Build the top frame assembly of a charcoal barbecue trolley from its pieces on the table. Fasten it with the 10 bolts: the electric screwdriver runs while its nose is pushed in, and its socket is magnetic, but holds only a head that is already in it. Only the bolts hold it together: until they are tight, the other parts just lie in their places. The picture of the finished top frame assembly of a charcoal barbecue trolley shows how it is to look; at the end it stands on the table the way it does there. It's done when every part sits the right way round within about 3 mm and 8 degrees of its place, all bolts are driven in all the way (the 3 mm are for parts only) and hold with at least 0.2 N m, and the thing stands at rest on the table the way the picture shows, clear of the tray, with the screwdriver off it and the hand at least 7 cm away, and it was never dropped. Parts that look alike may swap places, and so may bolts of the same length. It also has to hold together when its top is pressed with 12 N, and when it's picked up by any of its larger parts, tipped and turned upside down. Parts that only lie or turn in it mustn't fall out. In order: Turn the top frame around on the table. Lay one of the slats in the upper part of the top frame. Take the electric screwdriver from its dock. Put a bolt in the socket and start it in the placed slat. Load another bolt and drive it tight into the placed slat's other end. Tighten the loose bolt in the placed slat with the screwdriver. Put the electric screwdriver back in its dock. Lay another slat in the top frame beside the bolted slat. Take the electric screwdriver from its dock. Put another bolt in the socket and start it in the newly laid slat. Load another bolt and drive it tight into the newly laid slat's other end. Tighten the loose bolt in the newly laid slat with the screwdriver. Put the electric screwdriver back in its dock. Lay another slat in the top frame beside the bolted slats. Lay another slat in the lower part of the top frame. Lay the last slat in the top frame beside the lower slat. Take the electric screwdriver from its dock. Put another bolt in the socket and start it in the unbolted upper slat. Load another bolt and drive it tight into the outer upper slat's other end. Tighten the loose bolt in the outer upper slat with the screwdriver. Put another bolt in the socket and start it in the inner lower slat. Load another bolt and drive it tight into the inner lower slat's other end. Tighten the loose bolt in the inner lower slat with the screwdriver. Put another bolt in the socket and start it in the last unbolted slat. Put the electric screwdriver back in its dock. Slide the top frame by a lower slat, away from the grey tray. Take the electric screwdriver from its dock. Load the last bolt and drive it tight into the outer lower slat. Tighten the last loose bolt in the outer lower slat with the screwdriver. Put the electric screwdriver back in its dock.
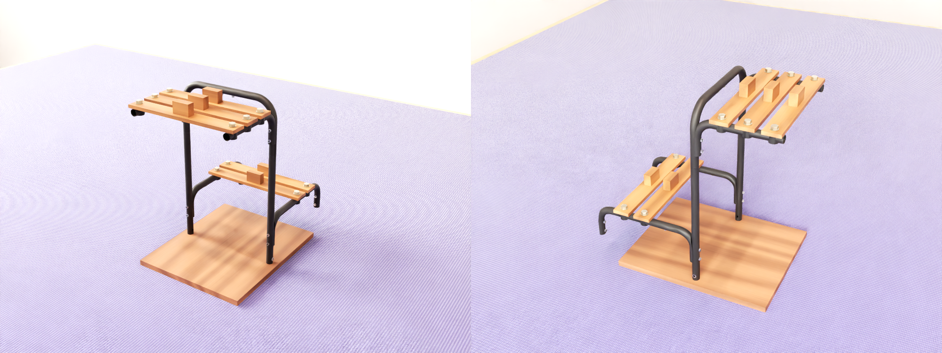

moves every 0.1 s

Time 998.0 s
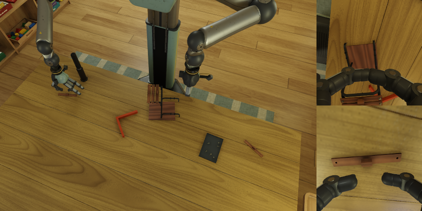C558 R360774449501599483600498491030t500475628i523602629m500523631r477598634e361658523 L539718407500600500480500402000t500507628i523419644m500496630r477420644e602628438

R498519500499501500500t500501501r500505495
R499517501t500502500i500500501m500498499r500505496
R500513501t500501500i500501500m500499500r500502498
R501509501r500503497
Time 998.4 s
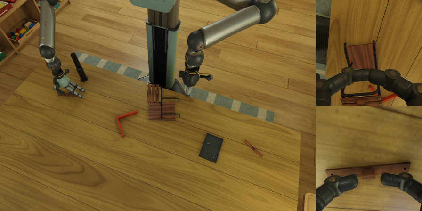C558 R360781449501598483599497490028t500476629i523602629m500522630r477598633e363663521 L539718407500600500480500402000t500507628i523419644m500496630r477420644e602628438

R500505501r500504496
R500503501
hold
Rr500502498
Rr500502498
hold
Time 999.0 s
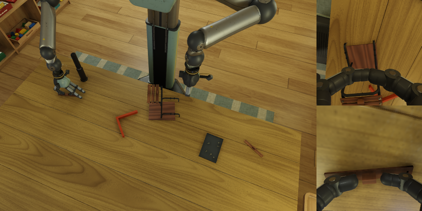C558 R360782449501598483599498490028t500476629i523603629m500522631r477597634e363664520 L539718407500600500480500402000t500507628i523419644m500496630r477420644e602628438

Rr500503498
hold
Rr500504497
Rr500504496
hold
